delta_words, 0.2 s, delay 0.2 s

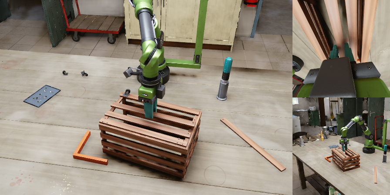R 9 635 744, 1 100 0, -38 0 -93, 23. Camera 805, -1 61 79, 100 1 0

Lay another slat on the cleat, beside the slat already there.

R right 1 down 2 tipaway 0 close 23
